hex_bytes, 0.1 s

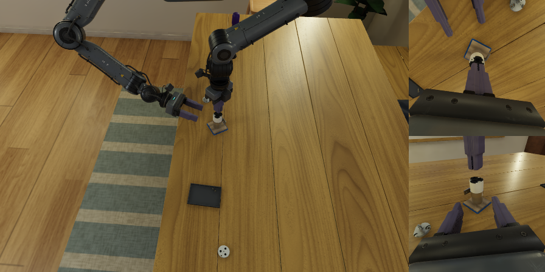R -30 858 729, 93 20 -32, -29 -14 -95, 60. L 52 799 701, 0 100 0, 73 0 68, 2. Base. Camera 918, 0 81 58, 100 0 0

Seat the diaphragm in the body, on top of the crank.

8008008008008008005CE800800800800800800EFA800800800
